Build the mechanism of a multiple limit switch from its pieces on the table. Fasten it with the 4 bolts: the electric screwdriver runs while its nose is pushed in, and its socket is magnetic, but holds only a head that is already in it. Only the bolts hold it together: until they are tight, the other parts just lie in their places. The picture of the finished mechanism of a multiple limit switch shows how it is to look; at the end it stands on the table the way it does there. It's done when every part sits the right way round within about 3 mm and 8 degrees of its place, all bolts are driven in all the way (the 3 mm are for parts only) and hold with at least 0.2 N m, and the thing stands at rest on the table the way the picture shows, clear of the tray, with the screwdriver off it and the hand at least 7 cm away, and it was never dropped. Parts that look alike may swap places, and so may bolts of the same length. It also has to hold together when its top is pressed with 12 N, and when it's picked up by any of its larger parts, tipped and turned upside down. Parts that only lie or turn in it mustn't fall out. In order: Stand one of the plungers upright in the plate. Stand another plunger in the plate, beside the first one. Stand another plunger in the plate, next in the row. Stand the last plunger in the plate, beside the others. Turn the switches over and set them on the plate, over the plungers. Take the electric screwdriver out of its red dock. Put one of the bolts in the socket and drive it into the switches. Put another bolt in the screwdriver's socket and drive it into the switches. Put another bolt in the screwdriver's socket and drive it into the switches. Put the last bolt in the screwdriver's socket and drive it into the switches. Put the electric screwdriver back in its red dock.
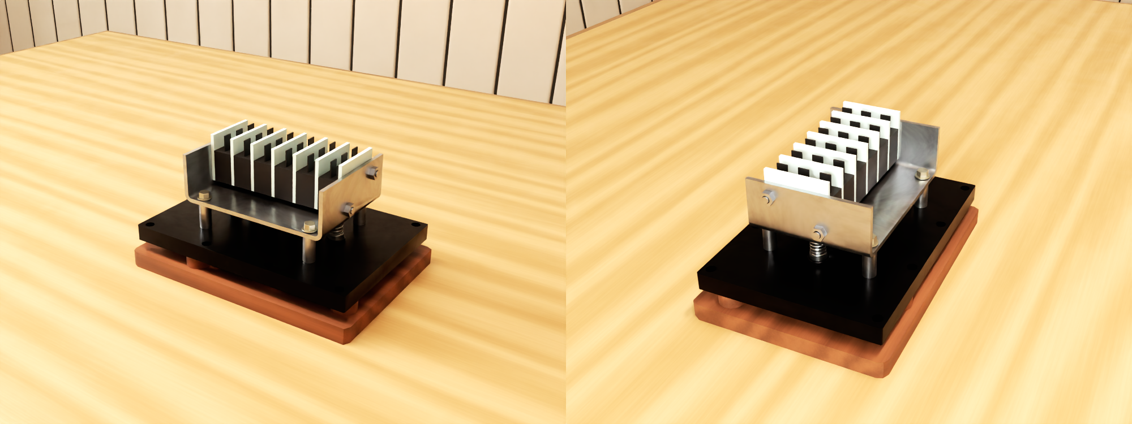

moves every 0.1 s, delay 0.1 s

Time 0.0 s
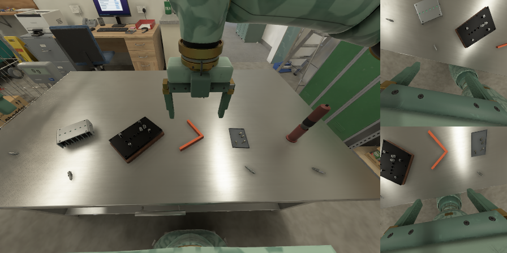C550 R504558306499600499600501501110e576511299 L396545296500600500600500501110e379490226 E499550

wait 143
R500500499
R499500498499501501500
R498500496497501502500e502500500 L500499499
R497500494496502504500e504499499 Le500500499
R496500491495503505500e505500499
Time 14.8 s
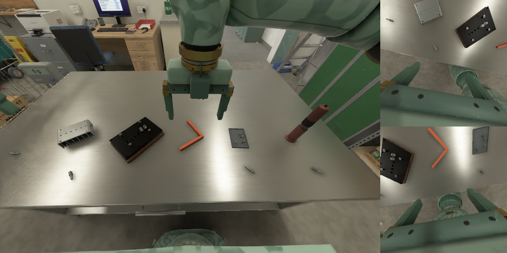C550 R503559306497600497600503500110e576512299 L396546297500600500600500501110e378490226 E499550

R495500490493504506500e506502499
R492497489491505508500e507499498
R491497486489507509500e508501498 Le501503500
R489494485488508510500e509501498
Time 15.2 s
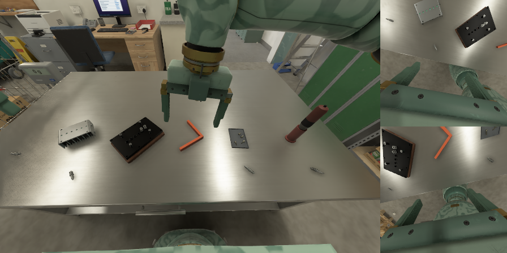C550 R500559302486598486599513492110e579513299 L396546297500600500600500501110e378490227 E499550

R487493484486510511500e510503498
R485488483484512512500e511501497 Le501501500
R484485482482514513500e512502497
R482479485480516514500e514502496 Le501501499
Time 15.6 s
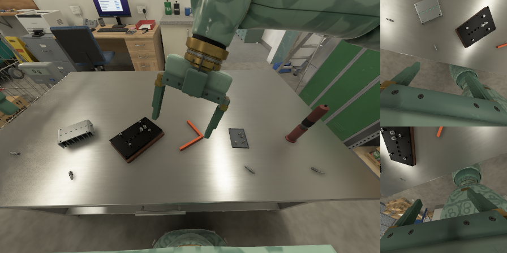C550 R494554295466589469592525471110e583511298 L396545296500600500600500501110e378490227 E499550

R480474488477518515500e514502495
R480470492475521515500e515505496
R480463499472523515500e516503495
R482460504470525515500e516503494 Le499499501
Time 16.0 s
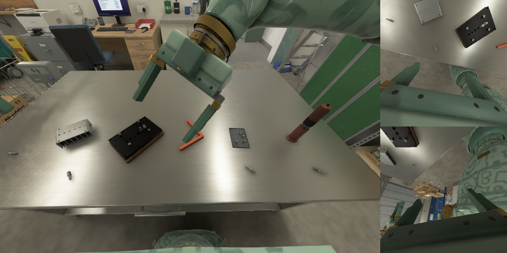C550 R486542290437564456572527436110e589512295 L396545296500600500600500501110e379490225 E499550

R484459513468527514500e517505494
R487458525465529514500e517506493 Le502503499
R492457534463530514500e517504492
R499462542461531513500e518507492
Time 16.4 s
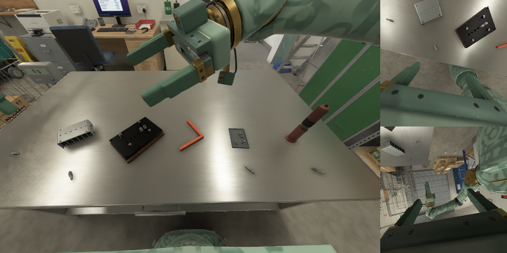C550 R479525298410527466535498406110e595513292 L396545296500600500600500501110e379489226 E499550

R506466551459532512500e518505491 Le500500500
R514476559456532512500
R522487565455532511500e517507491
R530497564455532510500 Le501499500
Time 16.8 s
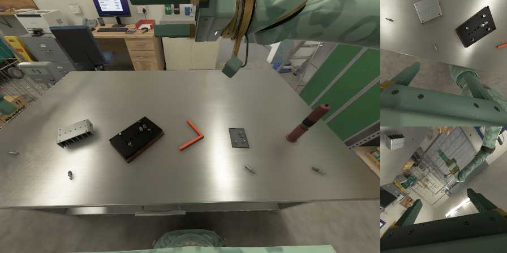C550 R484513322400499505497441419110e603516289 L396545296500600500600500501110e379490226 E499550

R536510559455532510500
R542524557453532509500e516507490
R547531550453531508500
R550540537452530508500
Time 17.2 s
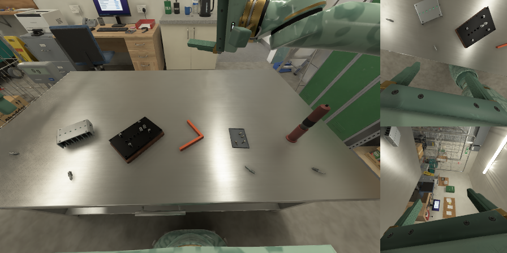C550 R503521349416509554485401493110e611518283 L396545296500600500600500501110e378490226 E499550

R552543528451532510500e513505489
R553543518452533510500
R551540507454533510500e510500490
R547534496458532510500 Le501501500
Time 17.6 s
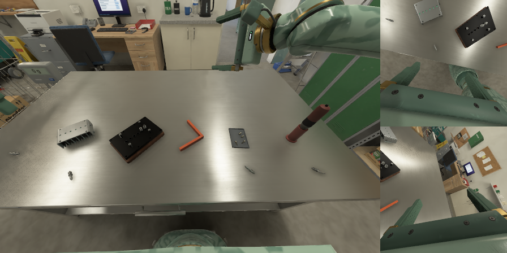C550 R523538357440539569509417555110e615519279 L396545296500600500600500501110e378490226 E499550

R544531488462532509500
R541529483465531507500e506498492
R537522478468529505500e505498493
R534520473471527504500e504499494
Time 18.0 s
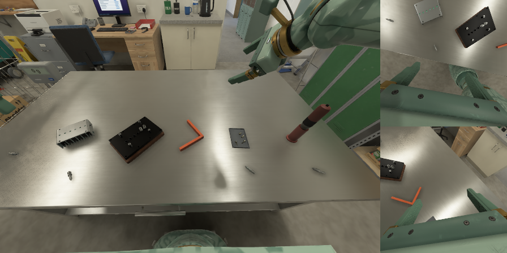C550 R541550351463570561551460576110e619518274 L396545296500600500600500501110e379490226 E499550

R531516472474525502500
R527513473477522500500e503498495
R524510474480520500500
R522507475483518499500e503500496
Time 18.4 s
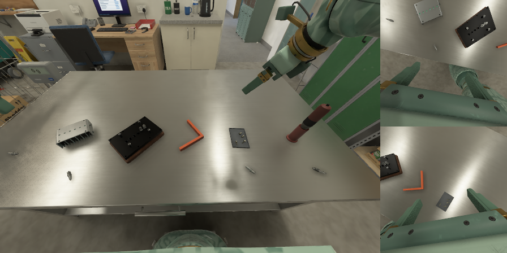C550 R554556339479588542578489562110e621517271 L396544296500600500600500501110e379489226 E499550

R519504477485516498500
R516503479487513498500e502500497
R513502483490511498500
R511501487492509498500
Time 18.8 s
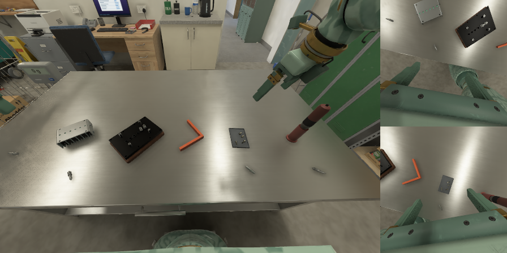C550 R562558330488596526590499544110e623517269 L396544296500600500600500501110e379489226 E499550

R508500489494507498500e501500499
R506499492496504499500
R503500495497502499500
R501500498
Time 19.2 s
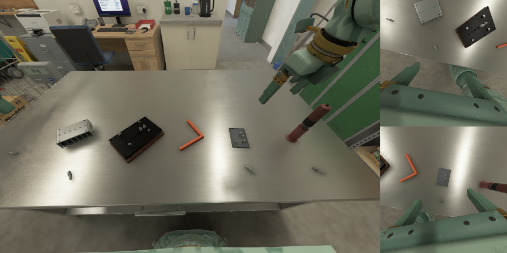C550 R565559326492598519593501536110e623518268 L396544296500600500600500501110e379489226 E499550

hold
hold
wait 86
R502501499500500500460
R507505497498498499460
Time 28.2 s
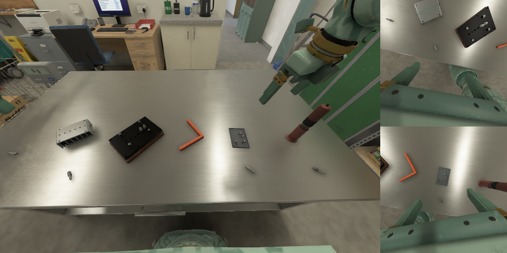C550 R565559326493598519594500535110e623517268 L396544296500600500600500501110e379489226 E499550

R512511493495496498460
R518518490492495496485
R524524487489492495500
R529528484487490493500
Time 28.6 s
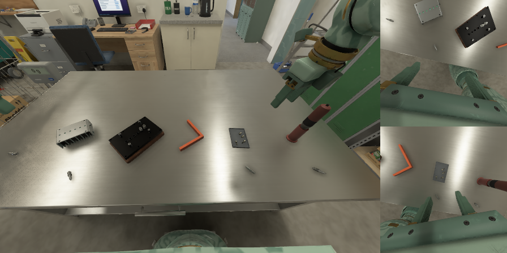C550 R571565322496600509591500542056e625521266 L396544296500600500600500501110e379489226 E499550

R533531482486490492500
R535531482485489491500
R535531482485489490500
R535531483486489489500
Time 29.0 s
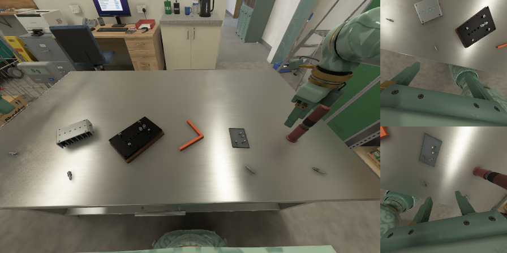C550 R586579315508599487583501556056e628526265 L396544296500600500600500501110e379489226 E499550

R536531483487488489500
R536531484488488488500
R535530484488489487500
R534529484488489487500
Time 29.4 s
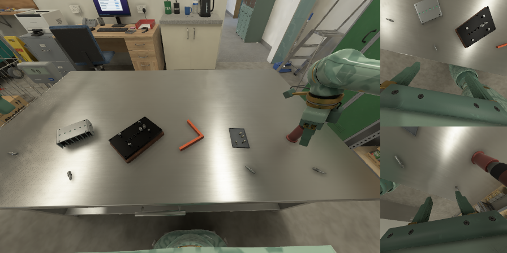C550 R600591308525593473573500568056e628530265 L396544296500600500600500501110e379489226 E499550

R535529485489489487500
R536530486490489486500
R534528487491489486500
R530524489493490488500
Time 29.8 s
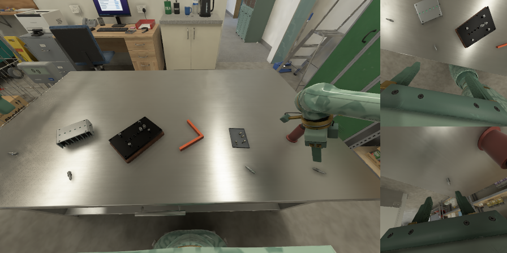C550 R615605301547580463561501579056e628536265 L396544296500600500600500501110e379489226 E499550

R525519490495492490500
R518513493496494493500
R511508496498496495500
R505504499
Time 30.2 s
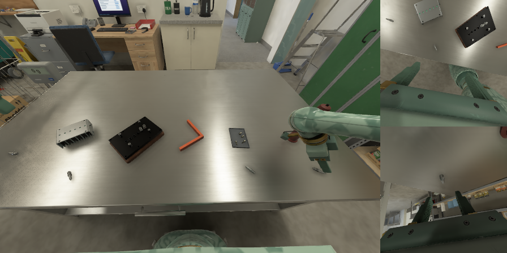C550 R627614297564567463550501587056e628541266 L396544296500600500600500501110e379489226 E499550

hold
hold
hold
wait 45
R500500499500500500491
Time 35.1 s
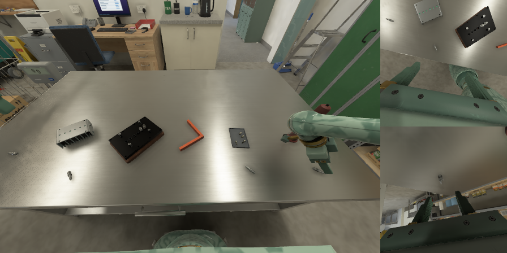C550 R627615297565567463549500587056e629542265 L396544296500600500600500501110e379489226 E499550

R500503500
R500507500500501500492
R500513501
R500518501500502501491
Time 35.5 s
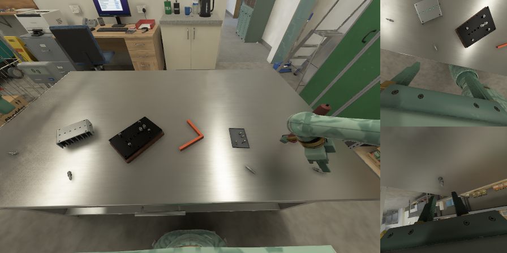C550 R627618297565567463550500586039e628543267 L396544296500600500600500501110e379489226 E499550

R500519500
R499516500500501500492
R499512500
R500508500
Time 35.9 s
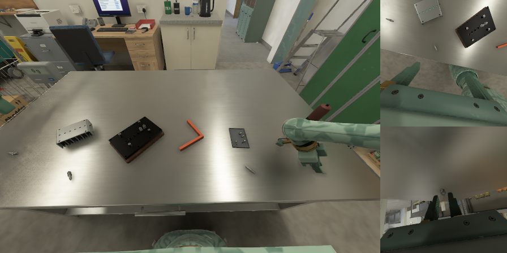C550 R627625297564566461552500585022e626546269 L396544296500600500600500501110e379489226 E499550

R500504499
hold
hold
R500499500500500500478
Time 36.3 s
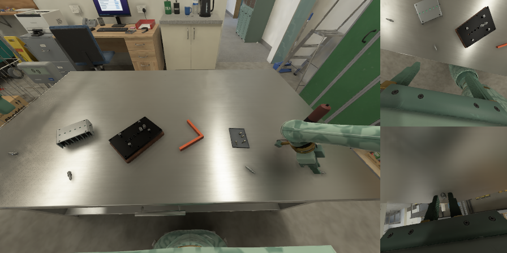C550 R627627297564567461552500585022e626548270 L396544296500600500600500501110e379489226 E499550

hold
hold
hold
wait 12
R500495500
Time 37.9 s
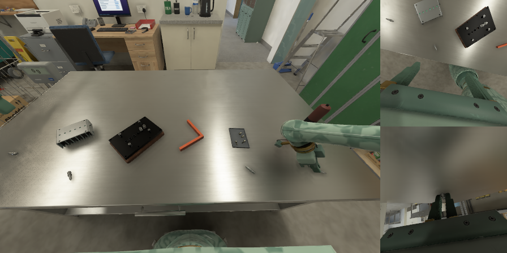C550 R627627297564567461552500585011e626547270 L396544296500600500600500501110e379489226 E499550

R499489500
R491485503502503503500
R480485508504506507500
R467487513507510510500
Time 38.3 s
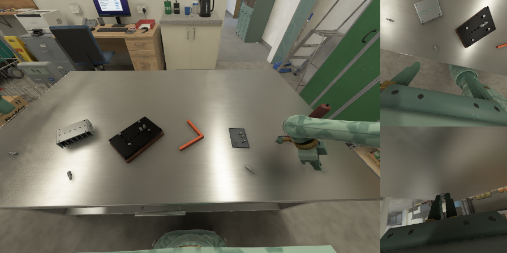C550 R624622299560570461555500584011e626545269 L396544296500600500600500501110e379489226 E499550

R457489517510513513500
R453490520511514514500
R453491521512514514500
R453491521513514513500
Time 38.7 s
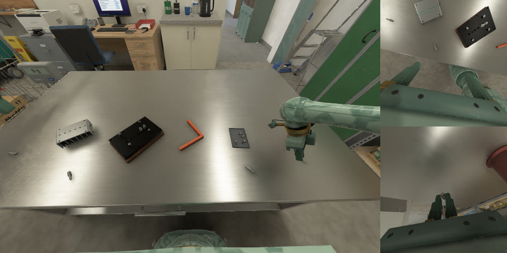C550 R606617307538585463569500572011e625542272 L396544296500600500600500501110e379489226 E499550

R454491520513515512500
R454490521514515512500
R454490522515514511500
R455490522516514510500
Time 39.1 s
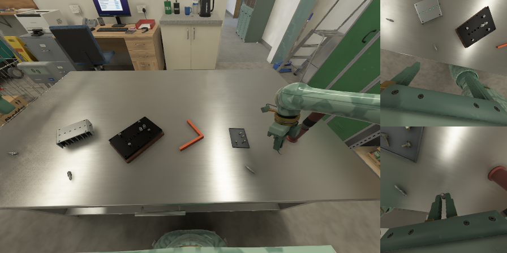C550 R583612317514597479585500553011e622540276 L396544296500600500600500501110e379489226 E499550

R455489523516514510500
R455489523517514509500
R454489524517515508500
R454488524518514507500
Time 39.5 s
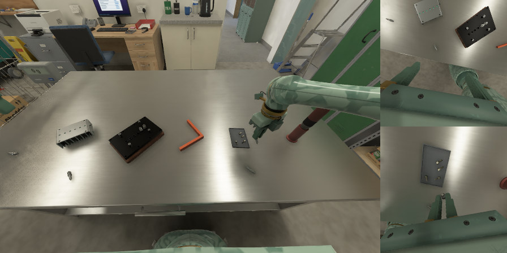C550 R564607328499600502594500533011e618539280 L396544296500600500600500501110e379489226 E499550

R455488524518514505500
R456488525518514504500
R457488526519514504500e475494521
R457487525519514503500
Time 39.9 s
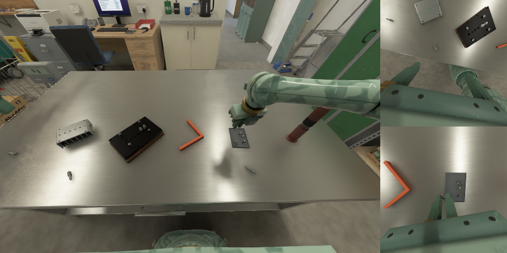C550 R547603338497597525599500514011e612538286 L396544296500600500600500501110e379489226 E499550

R456485523519514502500
R456486523519514500500
R458487522519514499500
R463487520517512499500
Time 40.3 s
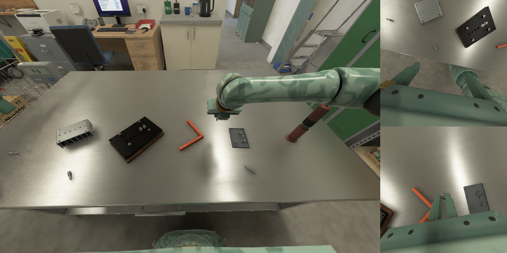C550 R528597348504586551600500493011e596535297 L396544296500600500600500501110e379489226 E499550

R469488518515510499500
R478491514511508499500
R485493509508506499500
R492496504505503499500
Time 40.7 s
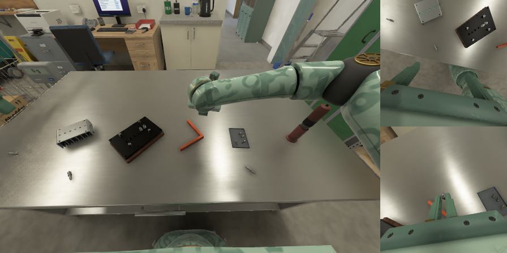C550 R516593355514575565598501478011e578534304 L396544296500600500600500501110e379489226 E499550

R497498501
hold
hold
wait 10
B499504500
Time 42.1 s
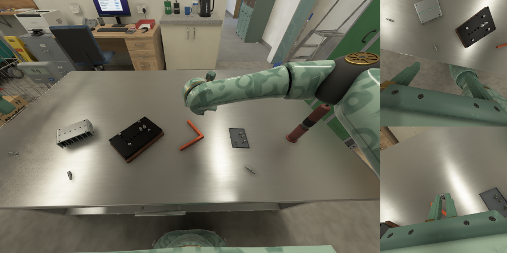C550 R515592356516573567597501477011e574534304 L396544296500600500600500501110e379489226 E499550

B498510500
B496517500
B495523500
L499500499 B494529500
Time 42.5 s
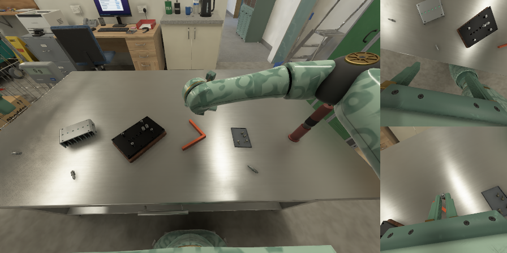C550 R514592356515573567597501477011e574534304 L396544296500600500600500501110e378489226 E499550

B493535500
B492539499
B490543499
B490546500
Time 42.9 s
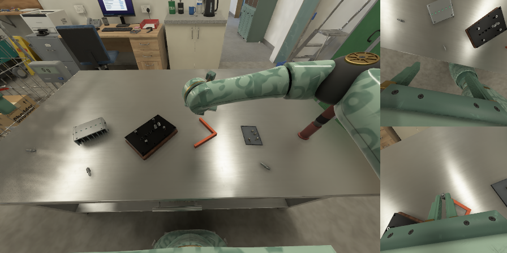C550 R514592356516573567597501477011e574534304 L396544296500600500600500501110e379489226 E499550

B490548500
B489549500
B489549500
B490548500
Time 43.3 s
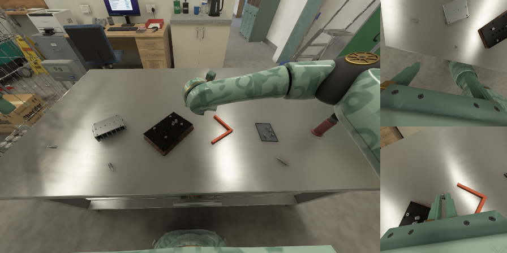C550 R515592356516573567597501477011e574534304 L396545296500600500600500501110e379489226 E499550

B490546500
B491543499
B492539499
B492535500
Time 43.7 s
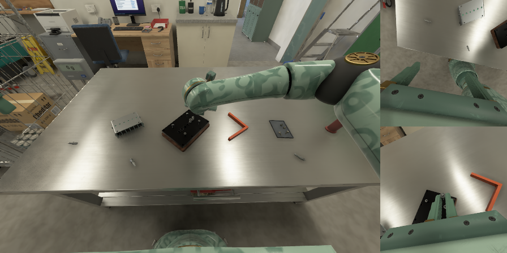C550 R515592356516573567597500477011e573534304 L396545296500600500600500501110e377490225 E499550

B493530500
B495524500
B496518500
B498511500
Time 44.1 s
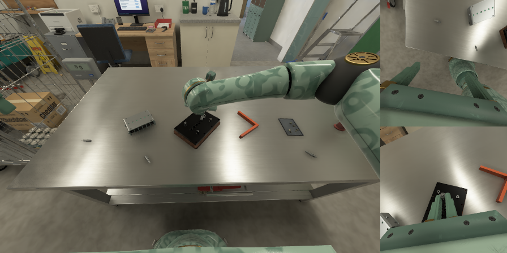C550 R515592356516573567597500477011e575534305 L396545296500600500600500501110e379490226 E499550

hold
hold
hold
hold
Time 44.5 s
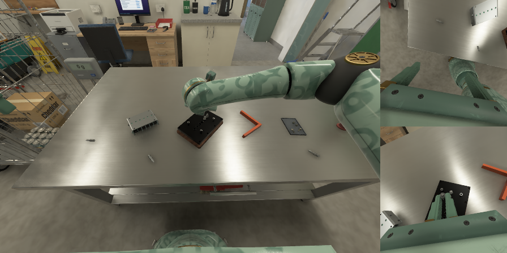C550 R515592356516573567597501477011e574534304 L396544296500600500600500501110e379490226 E499550

hold
hold
hold
hold
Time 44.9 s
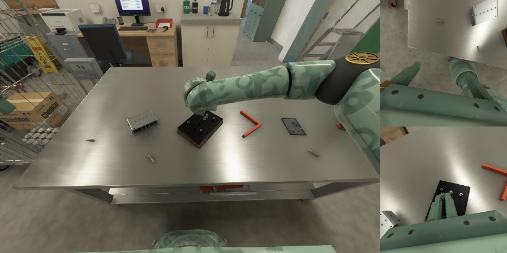C550 R515592356516573567597501477011e574534304 L396544296500600500600500501110e379489226 E499550

hold
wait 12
R500503499
R500508499
R501514500
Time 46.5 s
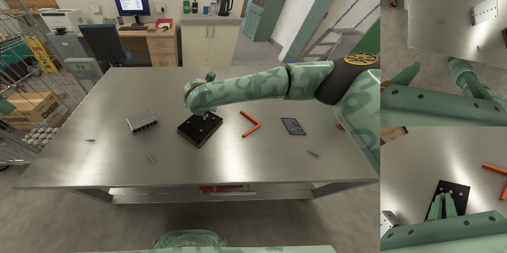C550 R514594356516573567597501477011e574534305 L396544296500600500600500501110e379489226 E499550

R501519499
R501522499
R502522499
R502519499500499500500
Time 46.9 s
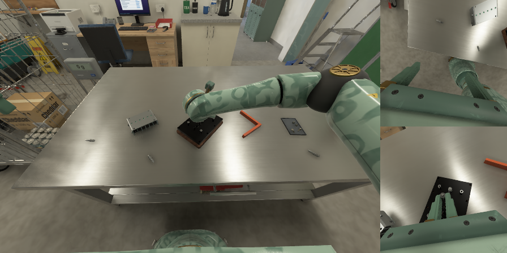C550 R515602356516573567597500477011e574539305 L396544296500600500600500501110e379489226 E499550

R500513499
R499507499
hold
hold
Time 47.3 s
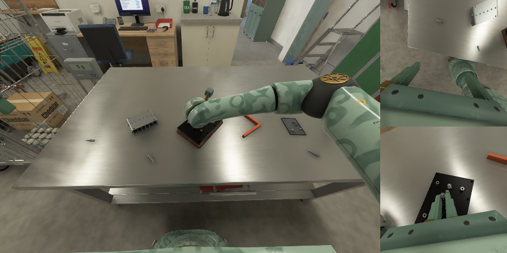C550 R515608355515573567597500477011e573544305 L396544296500600500600500501110e379489226 E499550

R501499500
hold
hold
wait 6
R500501500
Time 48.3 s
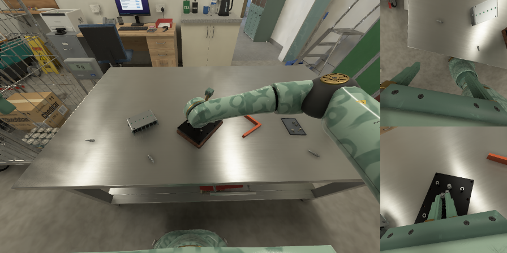C550 R515607356515573567597500477011e574544305 L396544296500600500600500501110e379489226 E499550

R500503500
R501504500
R501504499
R501505499
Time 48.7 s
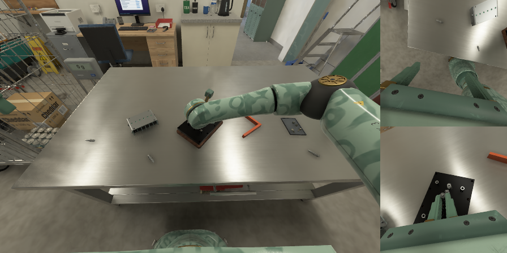C550 R515609356515573567597500477011e573545305 L396544296500600500600500501110e379489226 E499550

R500505499
R500505499
R500505500
R500505500
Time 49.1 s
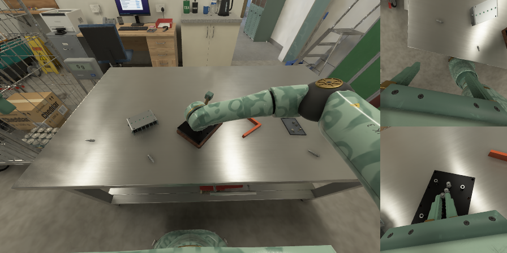C550 R515611356515573567597500477011e573546305 L396544296500600500600500501110e379489226 E499550

R500505499
R500505499
R500505500
R500504500
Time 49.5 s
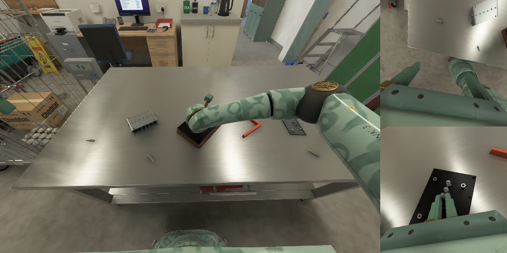C550 R515614356515573567597500477011e573548304 L396544296500600500600500501110e379489226 E499550

R500503499
R499503499
R499503499
hold
